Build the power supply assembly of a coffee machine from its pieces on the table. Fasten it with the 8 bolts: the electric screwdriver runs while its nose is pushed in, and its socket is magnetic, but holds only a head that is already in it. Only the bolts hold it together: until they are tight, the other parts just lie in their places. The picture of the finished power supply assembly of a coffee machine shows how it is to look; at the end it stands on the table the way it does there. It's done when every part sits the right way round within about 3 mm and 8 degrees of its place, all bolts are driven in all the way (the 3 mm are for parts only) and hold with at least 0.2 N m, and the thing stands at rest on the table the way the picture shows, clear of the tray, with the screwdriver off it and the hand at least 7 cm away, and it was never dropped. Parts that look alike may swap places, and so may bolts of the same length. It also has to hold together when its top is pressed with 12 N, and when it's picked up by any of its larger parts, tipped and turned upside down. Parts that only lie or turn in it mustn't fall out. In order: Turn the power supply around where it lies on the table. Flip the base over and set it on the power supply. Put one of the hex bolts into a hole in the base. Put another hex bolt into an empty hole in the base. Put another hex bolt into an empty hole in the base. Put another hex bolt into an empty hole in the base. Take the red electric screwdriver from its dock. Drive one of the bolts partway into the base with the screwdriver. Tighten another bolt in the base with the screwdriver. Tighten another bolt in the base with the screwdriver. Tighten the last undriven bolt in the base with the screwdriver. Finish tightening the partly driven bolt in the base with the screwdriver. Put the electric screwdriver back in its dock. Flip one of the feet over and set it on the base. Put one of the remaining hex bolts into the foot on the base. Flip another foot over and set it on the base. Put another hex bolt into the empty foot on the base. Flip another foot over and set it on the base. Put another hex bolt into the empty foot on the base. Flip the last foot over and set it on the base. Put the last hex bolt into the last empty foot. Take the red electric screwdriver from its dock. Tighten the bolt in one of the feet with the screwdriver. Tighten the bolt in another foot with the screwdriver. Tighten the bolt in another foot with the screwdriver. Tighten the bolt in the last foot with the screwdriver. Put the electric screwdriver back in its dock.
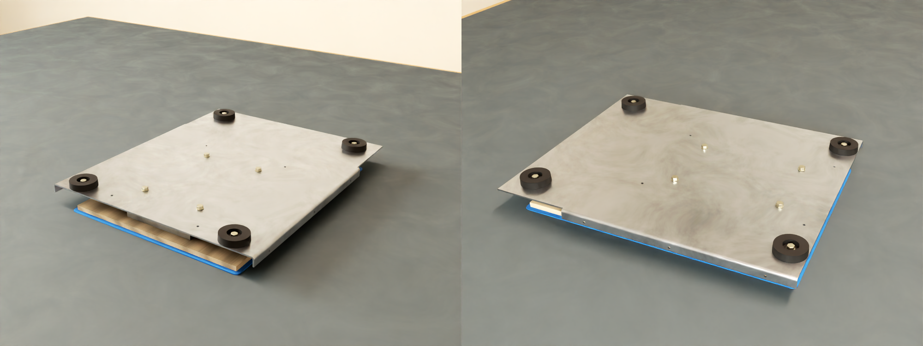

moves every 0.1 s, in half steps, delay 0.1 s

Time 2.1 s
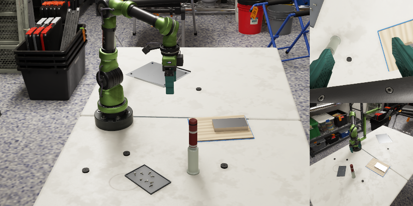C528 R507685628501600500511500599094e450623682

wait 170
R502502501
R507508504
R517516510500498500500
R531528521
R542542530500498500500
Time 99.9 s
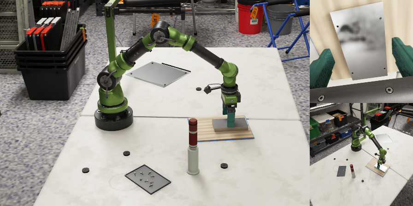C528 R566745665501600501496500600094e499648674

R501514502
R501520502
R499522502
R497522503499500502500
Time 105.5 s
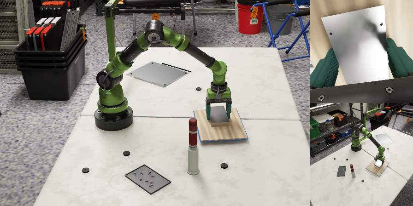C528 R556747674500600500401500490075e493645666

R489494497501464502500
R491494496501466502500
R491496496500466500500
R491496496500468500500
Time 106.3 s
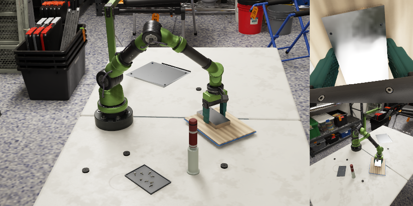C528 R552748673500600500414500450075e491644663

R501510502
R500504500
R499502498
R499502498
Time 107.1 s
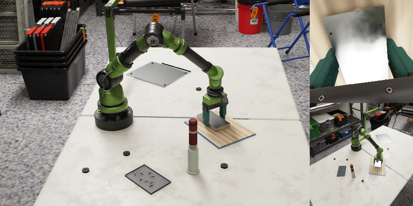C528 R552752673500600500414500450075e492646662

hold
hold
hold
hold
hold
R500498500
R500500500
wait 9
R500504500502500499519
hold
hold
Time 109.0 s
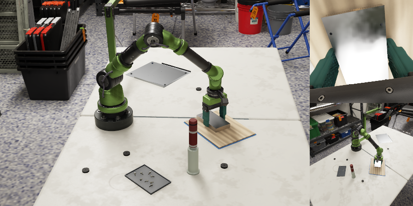C528 R552752673500600500414500450075e492646662

hold
R498500501500500500500
hold
R500500500
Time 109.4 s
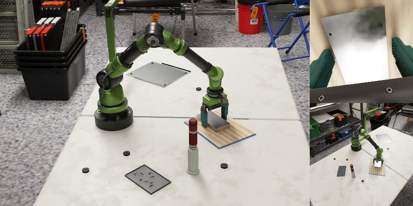C528 R552752673500600500414500450094e493646662

hold
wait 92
R500494500
R500482500
R501466502
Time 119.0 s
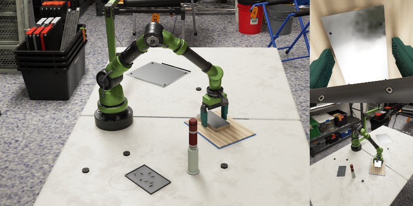C528 R552751673500600500414500450094e492646662

R499452504
R492454515500498500500
R479470531500496500500
R464488549500496500500
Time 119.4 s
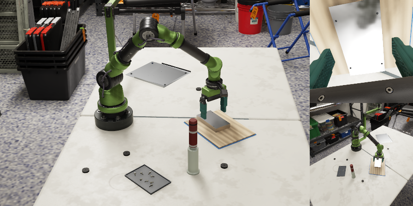C528 R551742675500600500414500449094e488642664

R452500567500494500500
R446504575501494502500
R442506581501494502500e482482524
R443506580500494500500
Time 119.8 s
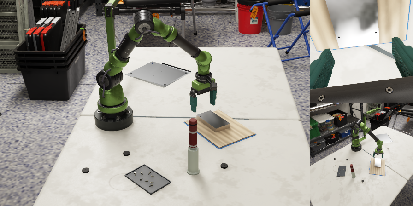C528 R540741690500600500416500445094e483636670

R445504580500494500500
R446502582502492499500
R446502582502492499500
R446502582501494502500
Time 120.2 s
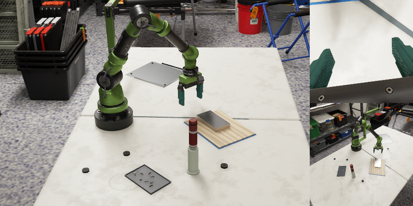C528 R528742709500600501420501441094e480633677

R443502580501494502490
R443502580500494500500
R444502582500494500460
R445502584501492502460
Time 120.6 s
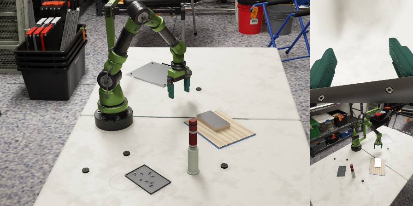C528 R516743727500600500422500437078e478631685

R445502584502492501460
R448502583502494499460
R450504582500494500500
R448504583500494500500
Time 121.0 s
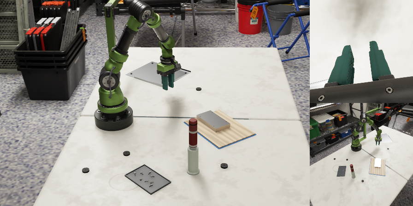C528 R504743746500600500426500433021e480632694

R444504582502494499500
R443502585502492501500
R443500586501492502500
R443502585500494500500
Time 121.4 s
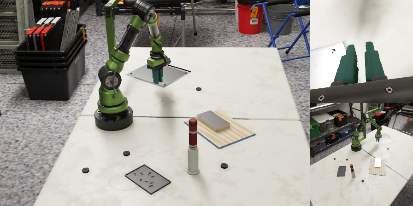C528 R491744765499600500430500429017e482635705

R443504580502494499500
R444506574502494499500
R447506569500494500500
R460514557500494500500
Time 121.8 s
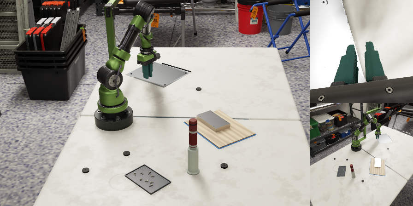C528 R479745782500600500433500426017e482640719

R475526538500496500500
R489528520
R496524507502498499500
R499516502
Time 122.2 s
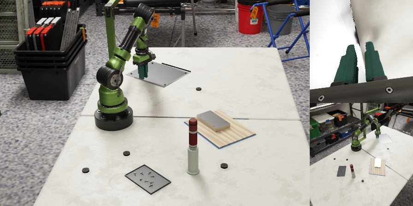C528 R474750789500600500435499424017e482645728

hold
hold
hold
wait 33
R502504499
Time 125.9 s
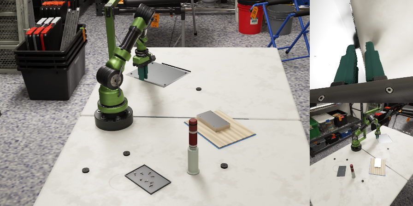C528 R474751790500600500435500424017e482646729

R502510501
R502512501
R502512499
R500510500
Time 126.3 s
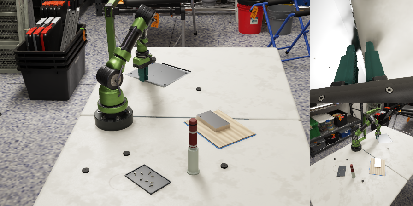C528 R474753790500600500435500424017e483647729

R500506500
hold
R500502500500500500484
hold
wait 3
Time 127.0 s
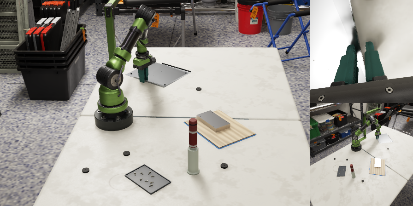C528 R474754790500600500435500424017e483648730

R499502498
hold
hold
hold
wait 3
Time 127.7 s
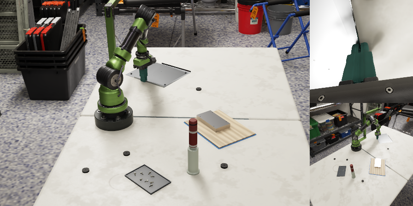C528 R474754790500600501435500424002e483648730

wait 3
R499500498499500502500
R498492499495502504500
R496476501490502507500
R497454503483504513500
R495436505478508519500
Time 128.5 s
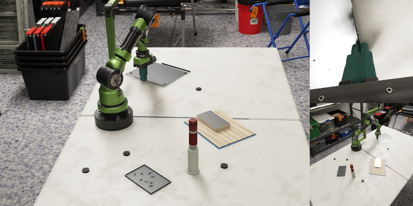C528 R474752790497600497435496424002e483648730

R489430505477512521500
R485434504477516523500
R482438501477520523500
R482442501477522523500
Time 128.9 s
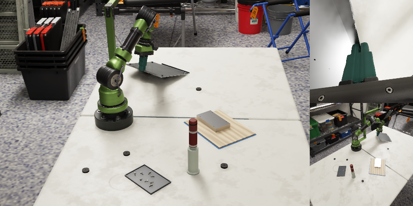C528 R472738791481596481433473431002e484650731

R483448499478522525500
R483450499480524524500
R484450500482526524500
R485452498482526524500
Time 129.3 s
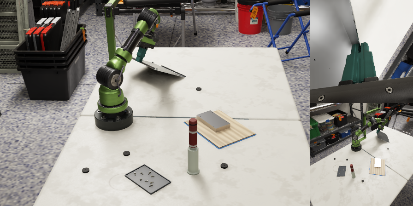C528 R468726791460587472430451448002e485653734

R484454496482526524500
R484456494484526523500
R485458492486526525500
R485460490489524526500
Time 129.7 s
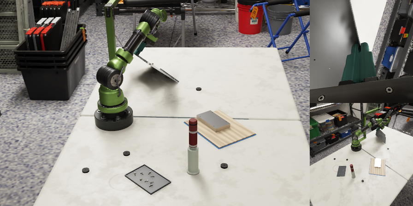C528 R465716791439574472433433467002e488654733

R484460488489524526500
R486462485489524528500
R489466482491524527500
R490468478491524527500
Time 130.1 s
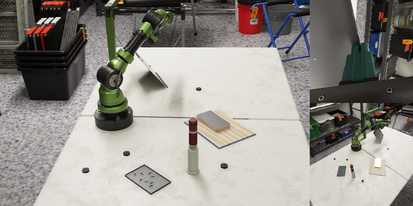C528 R462707788421558480444418484002e491653727

R489470474493522529500e521490457
R490470472494520531500
R493468467495518533500
R493468460497518534500
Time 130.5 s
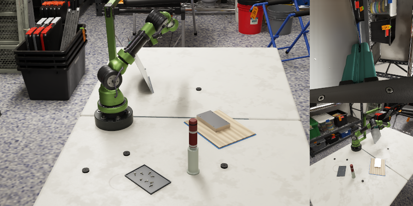C528 R459701783408538493462408496002e495650717

R492466455499514534500
R493464454499512534500
R496470455501510533500
R507476465501512527500
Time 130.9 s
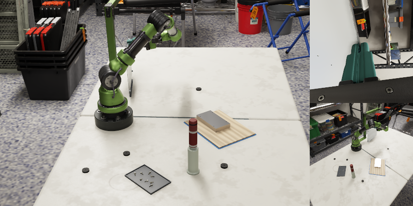C528 R458694773401514504486401501002e497647706

R529478484500520516500
R549478503502528508500
R563480511501532504500
R569480510501534502500
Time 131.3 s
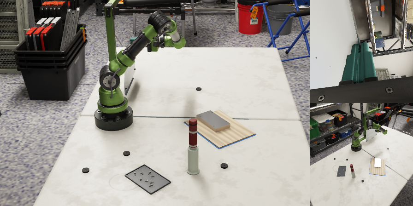C528 R464690769402501520499400500002e498646697

R570482505501536502500
R568484504501536502500
R568490500501536502500e481482478
R570494497501536502500
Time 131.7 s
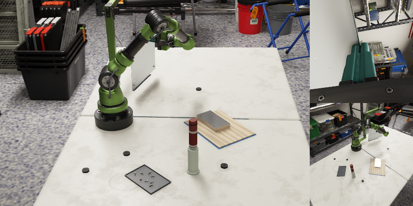C528 R479686770411500546500400500002e495642690

R571496495501536502500
R572496490501536502500
R573498488500536500500
R575498485500536500500
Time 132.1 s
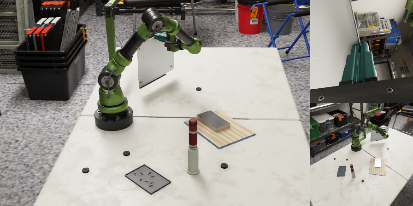C528 R495686769428500569500400500002e492639686

R576498481501536502500
R574498475501536502500
R575498471501536502500
R576498466501536502500
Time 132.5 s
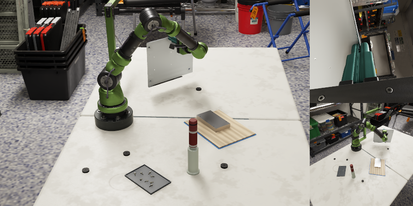C528 R512686764450500587500400500002e489638682

R575498463502536499500
R574496459502536499500
R574496454501536502500
R571496451501536502500
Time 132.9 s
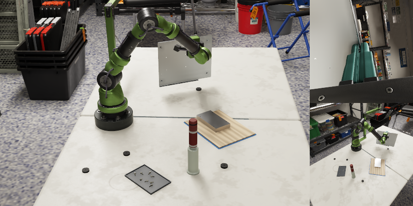C528 R529686756477500597500400500002e486636678

R567500448502538499500
R564500447502538499500
R565496444502536501500
R566496438502536501500
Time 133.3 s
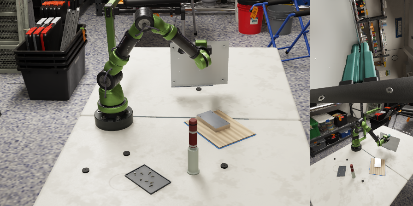C528 R544686744506501600500400501002e483635676

R562498433500536500500
R559498430500536500500
R558498426502536499500
R555500422502536499500
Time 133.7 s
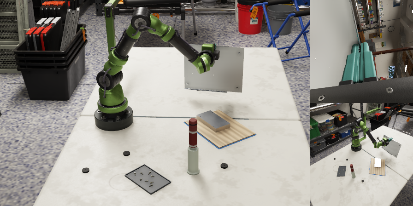C528 R558686729533501594500400501002e481634673

R550500420502536499500
R547498416502536499500
R542498412500536500500
R539496408500536500500
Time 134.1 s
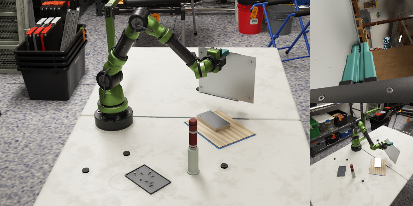C528 R570687710558501581501400500002e479634671

R535494403502536499500
R534494405501536498500
R532498414501532498500
R527506432502524499500
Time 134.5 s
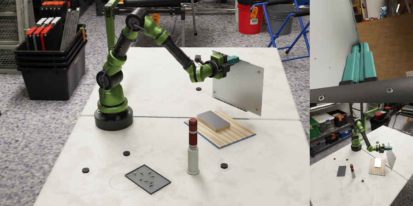C528 R577686689579501562501400501002e477633670

R516524460502516499500
R507536481
R503534495502502499500
R502524501
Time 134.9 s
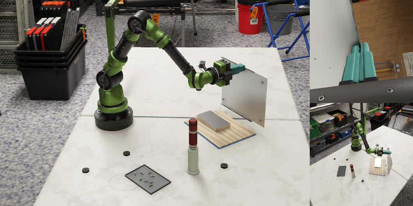C528 R581691679586501551501400500002e480635667

R501514504
R499506504
hold
R501498502501500498500
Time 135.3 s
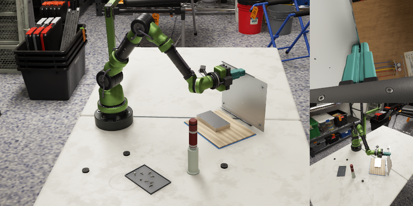C528 R581696679586501550501400500002e482637666

hold
hold
hold
hold
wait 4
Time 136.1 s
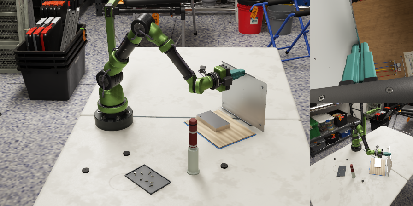C528 R582696679586500550501400500002e483637666

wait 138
R500498500499500498500
R500500500499502496500
R501502502499504496500
R503502503
R502502501
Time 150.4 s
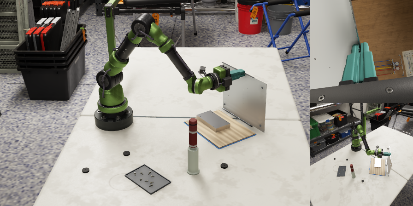C528 R582697679587500549499400501002e483637666

hold
R495500497501502496500
R490500493504502493500
R482502488507500488500
